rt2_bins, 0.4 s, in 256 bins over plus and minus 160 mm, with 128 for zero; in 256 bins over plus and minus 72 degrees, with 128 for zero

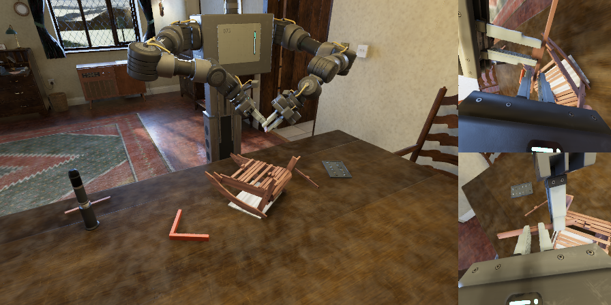R 439 -44 283, 30 64 -71, 91 -41 1, 17. L 486 -51 274, -30 -64 -71, 30 64 -71, 15. Base. Camera 1287 -552 657, -81 34 -47, 40 92 -2

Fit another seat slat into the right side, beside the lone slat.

0 128 128 128 128 128 128 255 130 131 133 128 128 128 204 128 128 128
